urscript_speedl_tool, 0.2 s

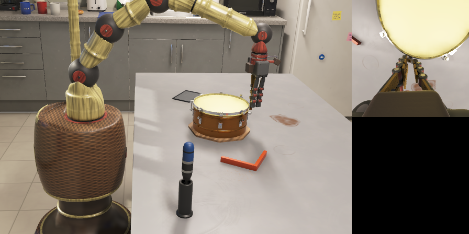R 337 562 1527, 0 100 0, -29 0 96, 14. Base. Camera 694, 1 39 92, 100 -3 0

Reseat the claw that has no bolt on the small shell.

speedl(in_tool([-0.001, 0.003, -0.044, 0.00, 0.01, -0.07]), a=5)
rq_move(255)
set_base([0.000, 0.000, 0.00])
